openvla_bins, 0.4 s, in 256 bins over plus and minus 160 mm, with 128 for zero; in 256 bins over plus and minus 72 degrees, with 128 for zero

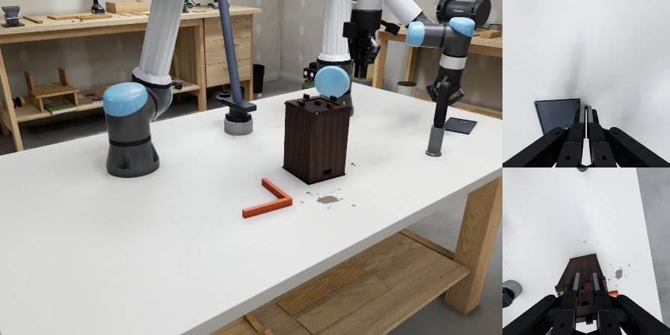R 289 -260 1188, 0 91 42, 29 40 -87, 16. L 654 -206 1551, -1 85 53, -81 -32 49, 2. Camera 544, 0 -91 -42

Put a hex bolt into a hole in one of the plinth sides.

132 126 132 128 127 128 39 63 117 89 111 136 158 0
